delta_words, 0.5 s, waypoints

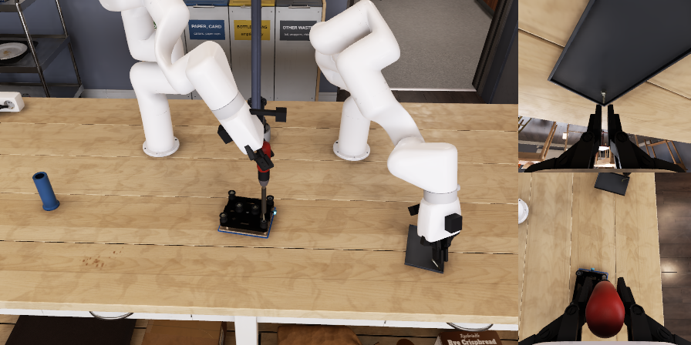R 7 665 887, 50 87 -3, -5 -1 -100, 34. L 449 884 773, 13 94 -32, 92 0 38, 8. Camera 936, 0 63 78, 100 1 0

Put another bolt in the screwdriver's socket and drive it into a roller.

R down 1 tipaway 0 close 34 L left 1 down 4 open 1
